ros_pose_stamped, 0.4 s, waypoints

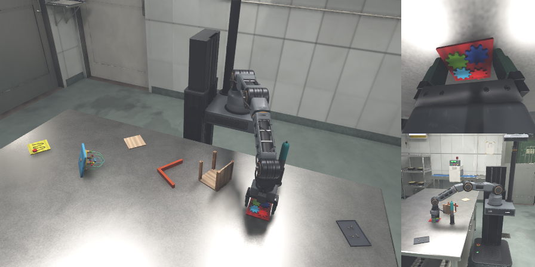R 302 -577 14, 0 -1 -100, 100 0 0, 94. Base. Camera 321 -1443 872, -26 80 -54, 94 34 5
pose: {position: {x: 0.3021, y: -0.5766, z: 0.0138}, orientation: {x: 0.707, y: 0.707, z: -0.002, w: 0.003}}
gripper: {position: 0.0940}
base: {forward: 0.0000, left: 0.0000, turn_left: 0.000}

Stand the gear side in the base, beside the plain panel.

pose: {position: {x: 0.3017, y: -0.5767, z: 0.0146}, orientation: {x: 0.708, y: 0.706, z: -0.001, w: 0.004}}
gripper: {position: 0.0768}
base: {forward: 0.0003, left: 0.0000, turn_left: 0.001}
